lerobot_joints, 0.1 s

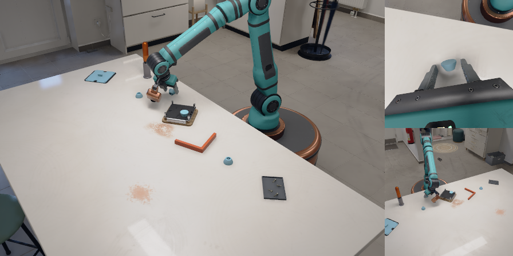R joints -8 8 112 -19 84 -34, 612 5 791, -34 -38 -86, -75 67 0, 56. Base. Camera 948 1628 1691, -22 -79 -57, -96 27 0
{"j1.pos": -8.1, "j2.pos": 8.5, "j3.pos": 111.5, "j4.pos": -19.0, "j5.pos": 84.3, "j6.pos": -34.1, "grip.pos": 51, "forward.pos": 0.0, "left.pos": 0.0, "turn_left.pos": 0.0}

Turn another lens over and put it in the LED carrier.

{"j1.pos": -8.1, "j2.pos": 8.2, "j3.pos": 111.0, "j4.pos": -19.0, "j5.pos": 85.2, "j6.pos": -34.4, "grip.pos": 51, "forward.pos": 0.0, "left.pos": -0.1, "turn_left.pos": 0.0}
